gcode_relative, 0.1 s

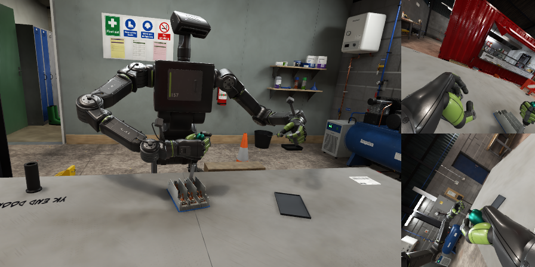R 399 50 202, -66 74 13, 74 67 -7, 0, tips 35 64 103, 20 38 67, 6 37 68, -9 33 63, -22 31 60. L 434 339 210, 25 -88 -41, -97 -19 -18, 9, tips 18 -30 106, 18 -64 108, 6 -44 74, -10 -40 66, -21 -39 60. Base. Camera 1237 -176 441, -94 22 -25, 21 98 6

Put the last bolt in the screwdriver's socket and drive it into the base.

T1 G91 G1 X0.6 Y0.7 Z-0.2
T2 G91 G1 X0.0 Y0.0 Z0.0 A0.0 B0.0 C0.0 S9.5
